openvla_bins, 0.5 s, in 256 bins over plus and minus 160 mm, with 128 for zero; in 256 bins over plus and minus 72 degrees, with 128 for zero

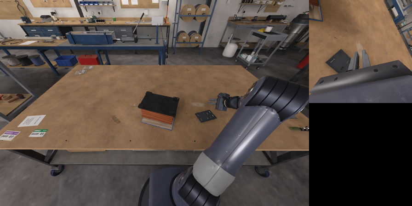R 412 -10 764, -34 -5 94, 23 -97 3, 12. Base. Head 0 45. Camera 698, 0 -70 -71

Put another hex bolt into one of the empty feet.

166 171 141 114 139 183 28 128 128 128 128 128
